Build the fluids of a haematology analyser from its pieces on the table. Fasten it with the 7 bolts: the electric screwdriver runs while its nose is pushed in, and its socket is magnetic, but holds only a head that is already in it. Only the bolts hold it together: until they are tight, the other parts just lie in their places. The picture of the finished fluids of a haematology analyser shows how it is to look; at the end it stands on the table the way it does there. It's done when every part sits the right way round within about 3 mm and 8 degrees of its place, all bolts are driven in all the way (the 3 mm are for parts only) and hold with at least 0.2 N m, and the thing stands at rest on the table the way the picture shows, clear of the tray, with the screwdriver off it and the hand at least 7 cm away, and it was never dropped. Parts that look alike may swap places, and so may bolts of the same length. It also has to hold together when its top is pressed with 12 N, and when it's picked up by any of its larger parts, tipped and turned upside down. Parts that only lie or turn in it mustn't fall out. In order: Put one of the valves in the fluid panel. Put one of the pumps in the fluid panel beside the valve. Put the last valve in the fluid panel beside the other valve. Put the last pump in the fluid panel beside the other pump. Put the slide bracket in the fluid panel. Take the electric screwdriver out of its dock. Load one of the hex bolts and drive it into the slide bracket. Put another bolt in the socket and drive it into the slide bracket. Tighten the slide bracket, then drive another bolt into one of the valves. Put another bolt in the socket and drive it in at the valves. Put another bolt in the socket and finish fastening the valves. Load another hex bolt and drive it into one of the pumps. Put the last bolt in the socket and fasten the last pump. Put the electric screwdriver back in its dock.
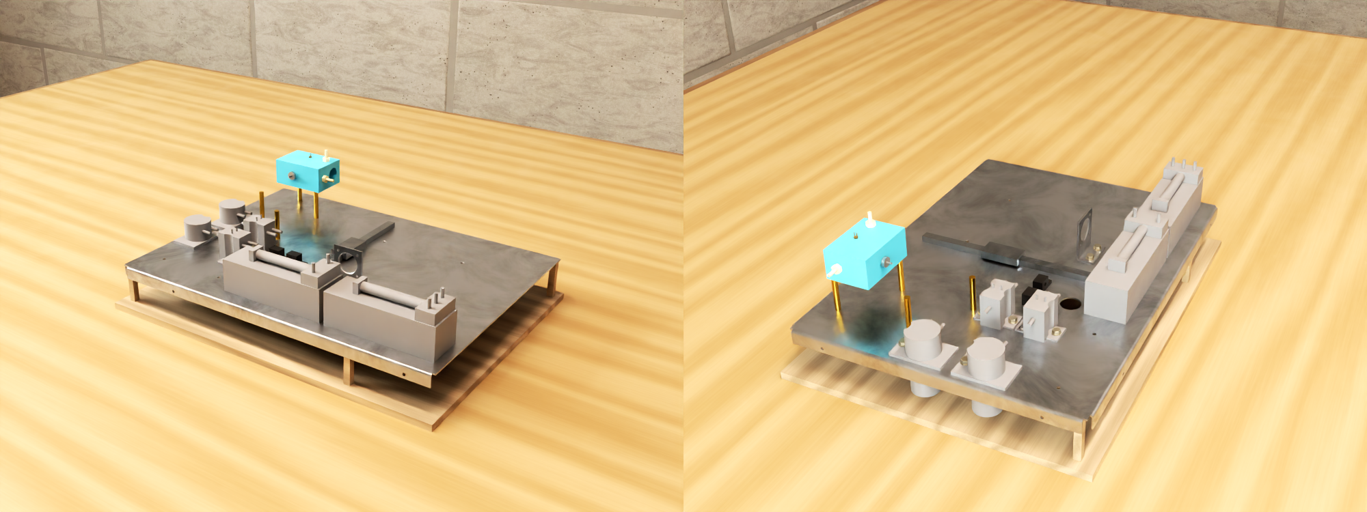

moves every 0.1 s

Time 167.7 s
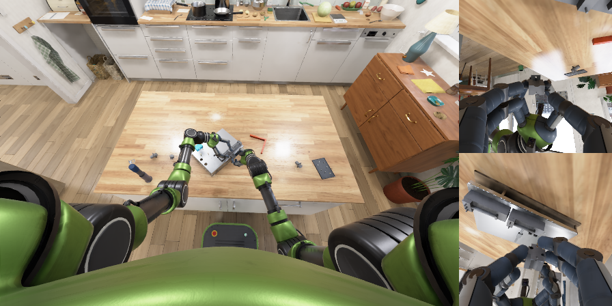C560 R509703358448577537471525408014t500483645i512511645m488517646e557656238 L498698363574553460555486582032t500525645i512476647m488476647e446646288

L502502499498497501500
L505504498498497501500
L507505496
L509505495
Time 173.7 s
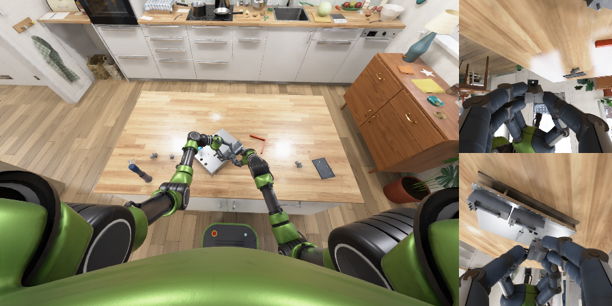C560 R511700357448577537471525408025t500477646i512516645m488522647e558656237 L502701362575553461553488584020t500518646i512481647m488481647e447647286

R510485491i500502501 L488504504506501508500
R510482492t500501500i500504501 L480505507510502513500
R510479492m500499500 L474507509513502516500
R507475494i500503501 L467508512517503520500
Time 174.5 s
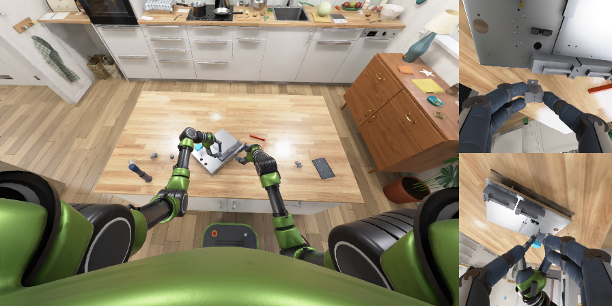C560 R515684354448577537471525408026t500478646i512521647m488521647e558656233 L480708370539591485564485575020t500518646i512481647m488481647e446650280

R498479500 L461515514521503526500
R499485499 L467518510518503522500
L474520508515503519500
L483521504511502513500
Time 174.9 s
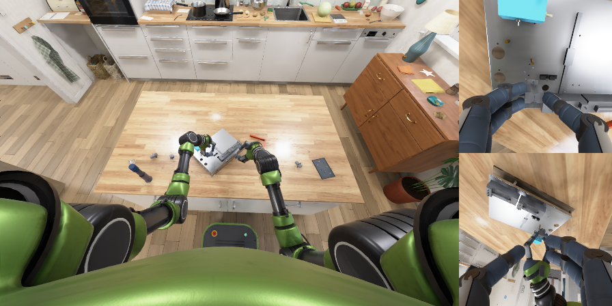C560 R514680354448577537471525408026t500478646i512522647m488521647e558656234 L468715375514599504571487570020t500518646i512481647m488481647e446652275

L491520502507501508500
L497518500
L500516500
L500515499
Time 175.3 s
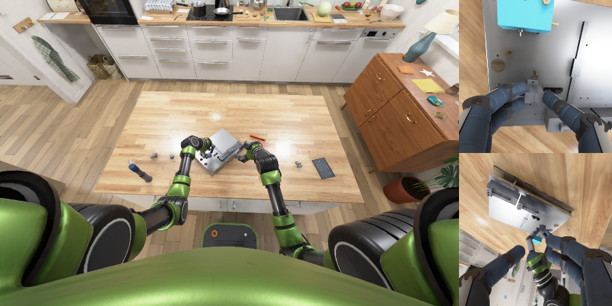C560 R514680354448577537471525408026t500478646i512522647m488521647e558656234 L466721376509599508572488569020t500518646i512481647m488481647e446652274

L500514499
L500510499
R500499499
hold
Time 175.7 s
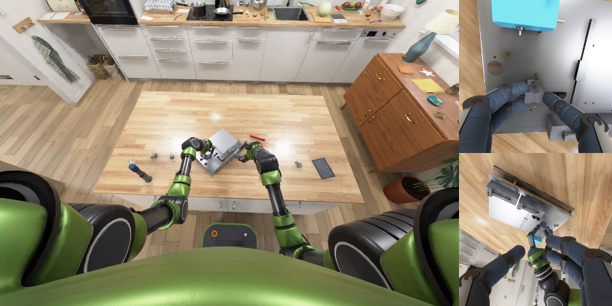C560 R514680354448577537471525408026t500478646i512522647m488521647e558656234 L466725376509599508572488569020t500518646i512481647m488481647e446652274

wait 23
L500500499
L500501499501500500500
L500502500
L500502499501501499500
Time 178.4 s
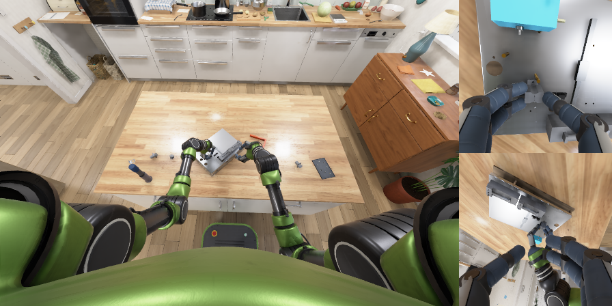C560 R514680354448577537471525408026t500478646i512522647m488521647e558656234 L466725376509599509572487569020t500518646i512481647m488481647e446652274

L500502499
L500502499
hold
L500501500
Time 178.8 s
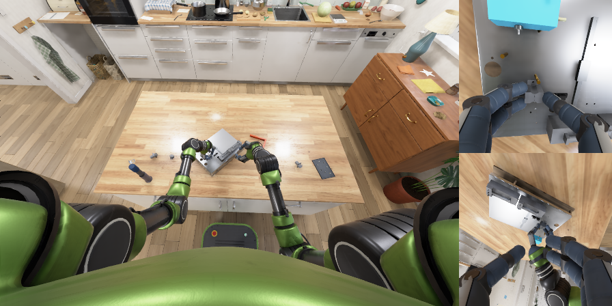C560 R514680354448577537471525408026t500478646i512522647m488521647e558656234 L466726376510599509572486568020t500518646i512481647m488481647e446652275

hold
L500501499
hold
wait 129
L500499499t500496498i500502499m500503499
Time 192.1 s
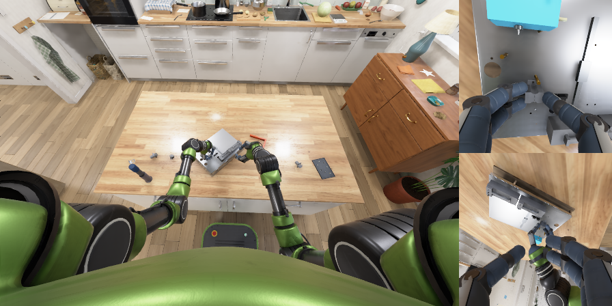C560 R514680354448577537471525408026t500478646i512522647m488521647e558656234 L466727376510599509572486568019t500518646i512481647m488481647e446652275

Lt500499500i500501500m500501500
Lt500501500i500499500m500499500
Lt500503500i500497500m500497500
Lt500504500i500496500m500496500
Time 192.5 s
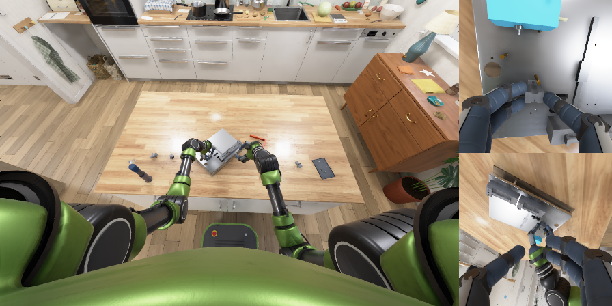C560 R514680354448577537471525408026t500478646i512522647m488521647e558656234 L466727376510599509572486568022t500519646i512480647m488480647e446652275

Li500496500m500496500
Lt500504500i500499500m500499500
Lt500502500
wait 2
L500497499
L500492499
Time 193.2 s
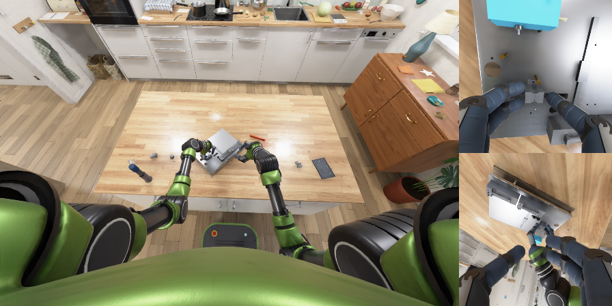C560 R514680354448577537471525408026t500478646i512522647m488521647e558656234 L466726376510599509572486568029t500523646i512477647m488477647e446652275

L500486499
L500482499
L500478498
L499471498
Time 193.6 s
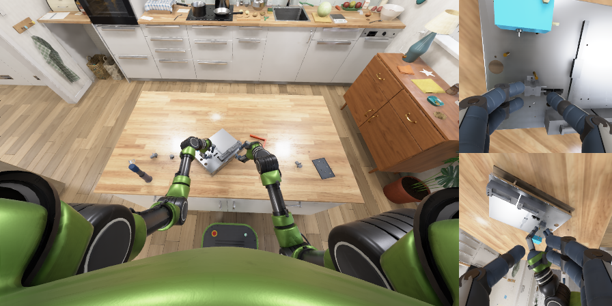C560 R514680354448577537471525408026t500478646i512522647m488521647e558656234 L466721376510599509572486568029t500523646i512477647m488477647e446652273

L499462498
L500454498
L500450499
L501452499
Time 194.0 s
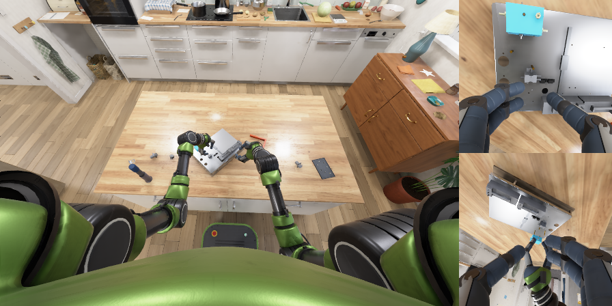C560 R514680354448577537471525408026t500478646i512522647m488521647e558656234 L466707375510599509572486568029t500523646i512477647m488477647e446653271

L501457500
L501464500
L500469500
L500474499
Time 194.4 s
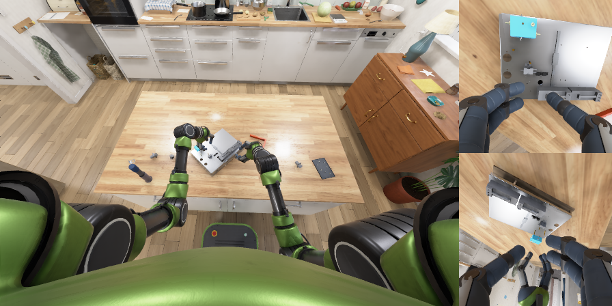C560 R514680354448577537471525408026t500478646i512522647m488521647e558656234 L466694376510599509572486568029t500523646i512477647m488477647e446652272

L500478499
L500486499
hold
hold
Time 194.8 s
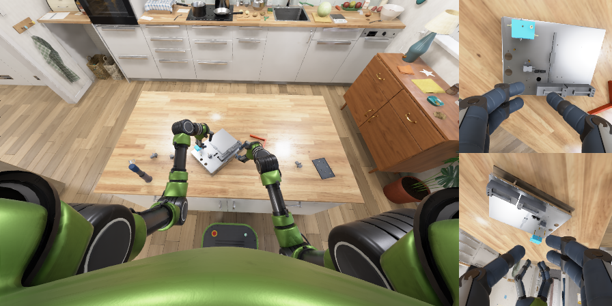C560 R514680354448577537471525408026t500478646i512522647m488521647e558656234 L466688376510599509572486568029t500523646i512477647m488477647e446652273

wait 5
R500500499 L500500499
R500505499e500504500 L500505499e500504500
R500513499e500512500 L500512499e500512500
R500522499e500522500 L500521498e500522500
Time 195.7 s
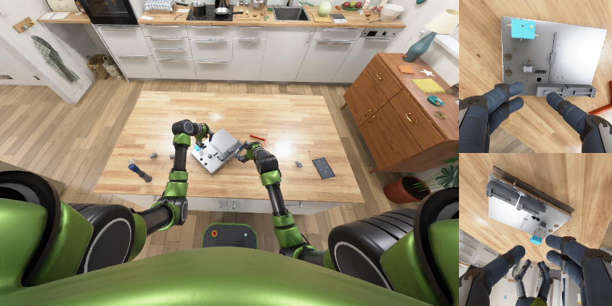C560 R514681354448577537471525408026t500478646i512522647m488521647e558656234 L466689376510599509572486568029t500523646i512477647m488477647e446653273

R500529499e500530500 L500528499e500530500
R500534499e500536500 L500534499e500536500
R500537499e500540500 L500537499e500540501
R500537499e500543501 L500537499e500542501
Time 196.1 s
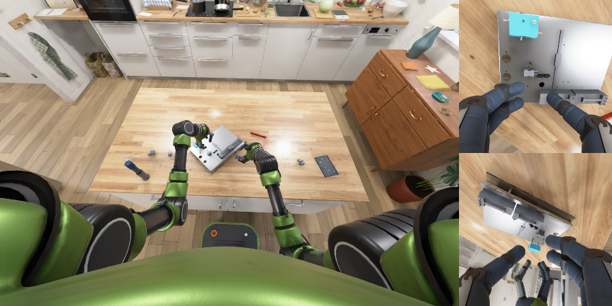C560 R516683352448577537470525408026t500478646i512522647m488521647e560656232 L469691374510599509572487568029t500523646i512477647m488477647e448653271

R500534499e500544501 L500534499e500543502
R500529499e500542501 L500530499e500541503
R500523499e500537502 L500523499e500536503
R500514499e500529502 L500514499e500528503
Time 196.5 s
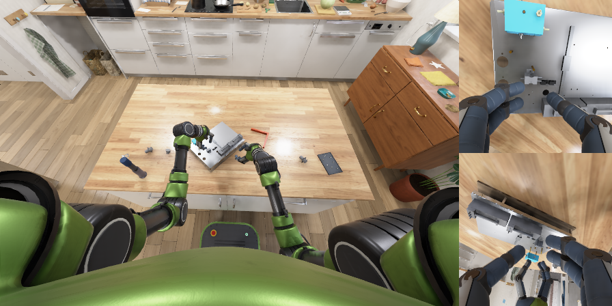C559 R518682358449577538470525408026t500478646i512522647m488521647e560655237 L470691379510599509573486567029t500523646i512477647m488477647e449651277

hold
hold
hold
hold
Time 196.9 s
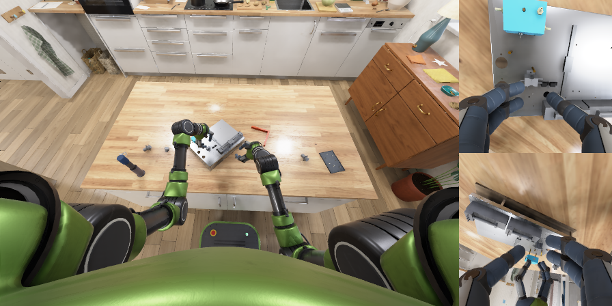C560 R518678359448577537471525408026t500478646i512522647m488521647e562654239 L470687380510599509572486568029t500523646i512477647m488477647e450651278

L500500499
hold
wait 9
R505500499500501500500t500498500i500502500m500502500 L501499499502501501500
R514502501498504499500 L504498497504504501500
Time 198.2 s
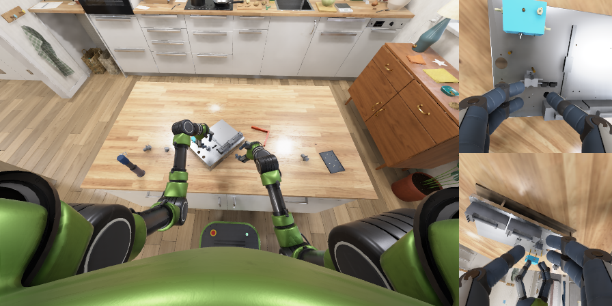C560 R518679359448577537470525408028t500477646i512522647m488522647e562654239 L470687380510599510573486567029t500523646i512477647m488477647e450651278

R525504502496507498500t500498500 L507497496507507502500
R536506504494509496500 L509495494509510502500
R545507505492512495500 L511494494512513502500
R555507507490514495500 L512494492515515503500
